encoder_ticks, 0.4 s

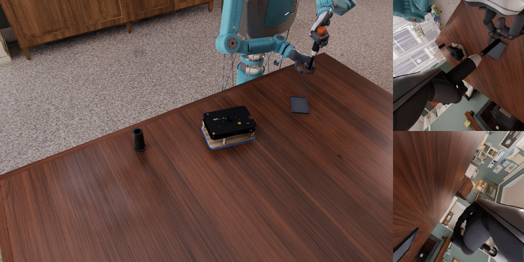R joints 30 32 -79 111 -53 -68 10, 467 -115 849, 85 -48 -22, 50 87 1, 0, tips 18 38 106, 19 52 108, 7 45 64. L joints 60 10 -67 107 20 -53 -55, 517 -127 1033, 94 -22 -27, 29 93 24, 0, tips 37 -65 102, 19 -34 73, 5 -34 72. Torso joints 308. Base. Camera 1125 -1255 1698, -56 41 -72, 59 81 0
2388,2412,1152,3310,1445,1278,2166,0,18,38,106,19,52,108,7,45,64,2730,2162,1288,3269,2279,1445,1417,0,37,-65,102,19,-34,73,5,-34,72,308,0,0,2048

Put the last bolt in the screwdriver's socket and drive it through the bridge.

2388,2413,1152,3312,1446,1277,2164,0,19,41,104,20,49,106,7,45,64,2728,2162,1286,3266,2280,1446,1416,0,34,-70,98,22,-46,56,6,-43,52,308,0,0,2048
